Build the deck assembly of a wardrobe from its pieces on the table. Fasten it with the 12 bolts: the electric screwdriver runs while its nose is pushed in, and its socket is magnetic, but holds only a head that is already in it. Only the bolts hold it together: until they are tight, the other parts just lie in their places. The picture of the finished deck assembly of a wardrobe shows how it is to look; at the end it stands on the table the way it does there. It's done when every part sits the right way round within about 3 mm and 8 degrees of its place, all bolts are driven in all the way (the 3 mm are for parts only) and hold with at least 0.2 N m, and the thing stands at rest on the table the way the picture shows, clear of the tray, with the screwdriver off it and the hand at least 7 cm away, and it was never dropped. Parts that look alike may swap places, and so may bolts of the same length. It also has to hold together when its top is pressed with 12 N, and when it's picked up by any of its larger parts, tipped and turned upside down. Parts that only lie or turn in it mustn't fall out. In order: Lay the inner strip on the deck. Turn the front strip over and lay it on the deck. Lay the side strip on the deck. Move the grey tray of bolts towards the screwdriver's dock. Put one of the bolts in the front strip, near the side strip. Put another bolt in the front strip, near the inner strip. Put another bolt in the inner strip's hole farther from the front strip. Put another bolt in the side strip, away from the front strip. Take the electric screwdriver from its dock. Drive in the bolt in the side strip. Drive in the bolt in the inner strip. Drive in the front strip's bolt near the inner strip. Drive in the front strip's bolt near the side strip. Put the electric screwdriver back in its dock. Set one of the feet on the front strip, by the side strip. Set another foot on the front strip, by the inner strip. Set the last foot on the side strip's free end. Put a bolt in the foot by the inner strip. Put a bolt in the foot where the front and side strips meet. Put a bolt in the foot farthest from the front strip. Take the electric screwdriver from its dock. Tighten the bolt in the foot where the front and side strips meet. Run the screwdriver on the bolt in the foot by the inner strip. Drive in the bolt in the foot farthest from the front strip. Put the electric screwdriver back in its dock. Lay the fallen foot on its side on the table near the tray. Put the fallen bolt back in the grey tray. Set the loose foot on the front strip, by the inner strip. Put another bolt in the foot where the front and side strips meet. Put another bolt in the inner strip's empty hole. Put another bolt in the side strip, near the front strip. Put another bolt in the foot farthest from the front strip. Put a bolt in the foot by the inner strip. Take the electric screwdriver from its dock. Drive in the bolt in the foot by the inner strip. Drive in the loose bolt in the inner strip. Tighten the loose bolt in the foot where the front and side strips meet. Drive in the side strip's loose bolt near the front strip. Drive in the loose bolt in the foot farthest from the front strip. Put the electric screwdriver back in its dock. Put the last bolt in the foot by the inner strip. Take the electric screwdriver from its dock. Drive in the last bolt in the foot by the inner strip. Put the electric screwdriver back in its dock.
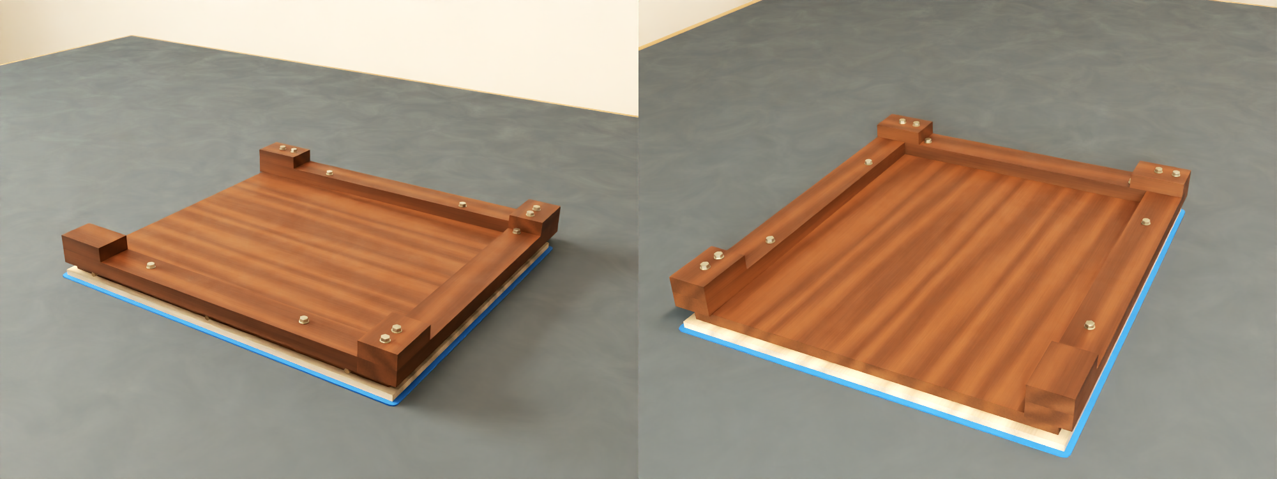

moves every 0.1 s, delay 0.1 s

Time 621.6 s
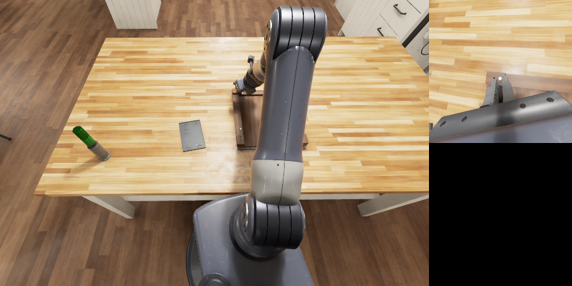C559 R532667425481585548593499538011e539553341

hold
hold
hold
hold
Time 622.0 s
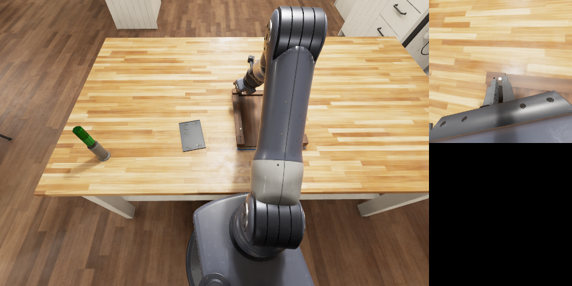C559 R532667425481585548593499538011e539553341

hold
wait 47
R500497499
R500494499500501500500
R498491496498502502500
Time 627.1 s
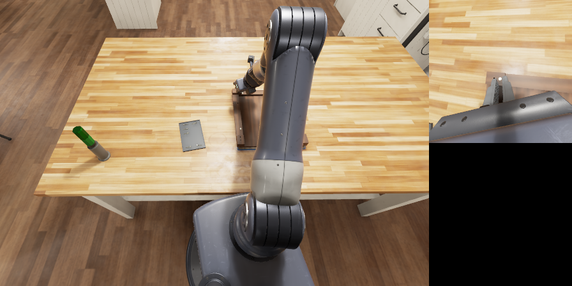C559 R532666425481585548593499538011e539552341

R494489492496504505500
R488489487492509509500
R482491482488513513500
R477494476484517517500
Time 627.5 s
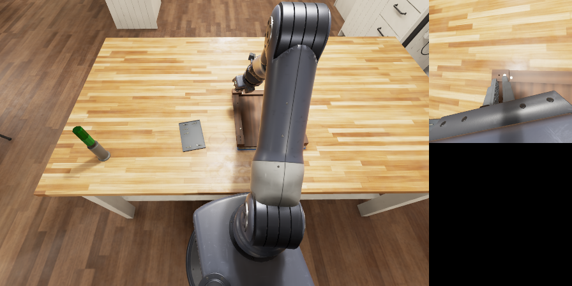C559 R529663422478587544595509530011e538549338

R474498472481520519500
R472499469479521519500
R471499466478522519500
R471498466476523518500
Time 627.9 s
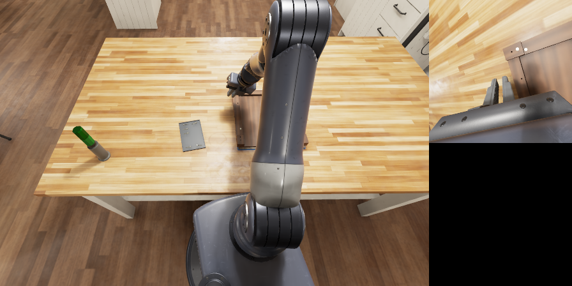C559 R517661408463589526591541490011e536546336

R472498467475522517500
R472498468475521516500
R473498469474521515500
R472499470473521514500
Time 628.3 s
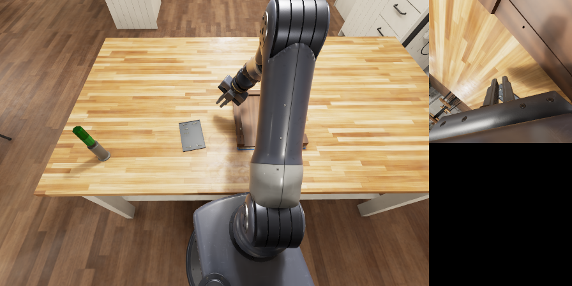C559 R504660394447584508568548445011e534546335

R472502470472520513500
R471508469471519512500
R473514470472518510500
R476516473474516509500
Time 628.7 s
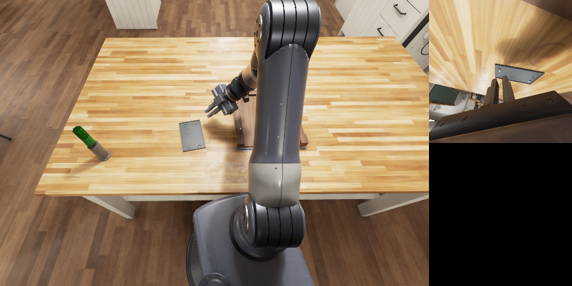C559 R493662383433574494542531415011e533549338

R480515477478513507500
R485511483484509505500
R491507489490505503500
R496503495496502502500
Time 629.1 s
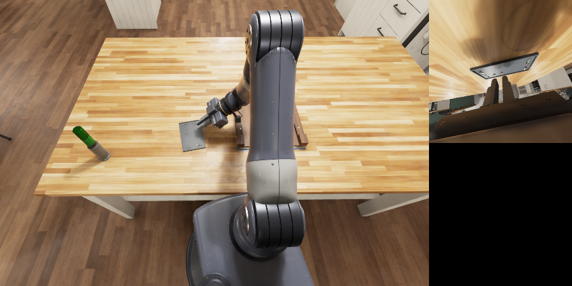C559 R484668373424563485522503402011e530555344

hold
hold
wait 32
R500500499
R496501499
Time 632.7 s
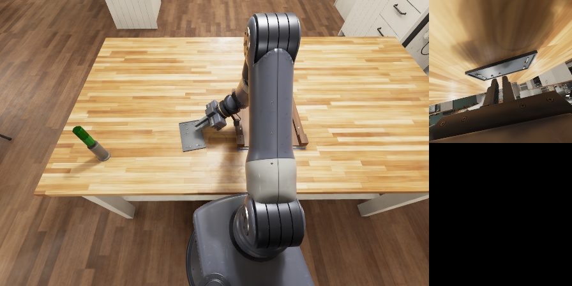C559 R483669372423562484520500402011e530557345

R490502499
R483504498
R480507496
R482508496
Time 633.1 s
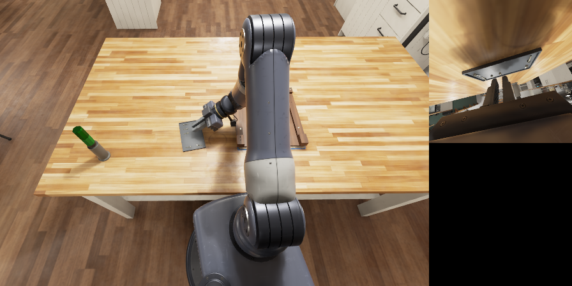C559 R477671371423562484520500402011e525558346

R487507497500499500500
R492506498
R497506499500500500500
R499505499
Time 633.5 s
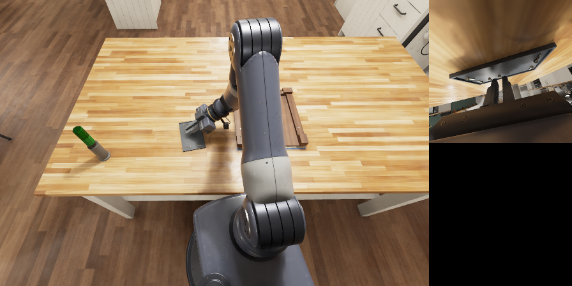C559 R472674371423562483521500402011e523560347

R499503499
hold
R500502499500500500489
hold
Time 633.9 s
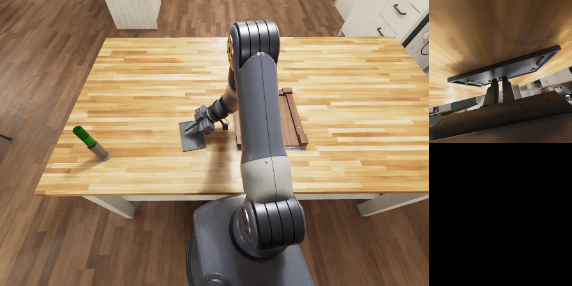C559 R472675371423561483521500402011e522561347

hold
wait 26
R500500499
R501497499
R503491499499500498500
